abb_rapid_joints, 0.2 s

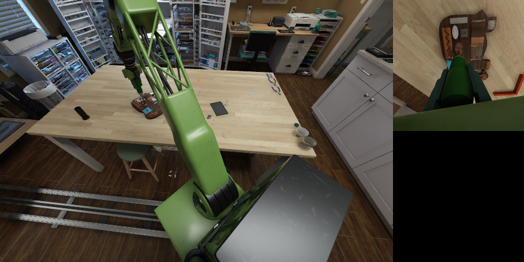R joints 6 37 95 1 46 -24, 890 -78 179, 3 1 -100, 32 -95 0, 37. Torso joints 555. Base. Camera -2 145 710, 48 -41 -78, -65 -76 0
MoveAbsJ [5.6,37.3,95.0,0.9,46.0,-24.5], vmax, fine, tool0;
g_MoveTo 36.8;
Set_torso [554.5];
Set_base [0.0,0.0,0.0];

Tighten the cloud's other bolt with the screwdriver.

MoveAbsJ [5.6,36.5,94.2,1.0,47.6,-25.4], vmax, fine, tool0;
g_MoveTo 28.7;
Set_base [0.1,0.1,0.0];
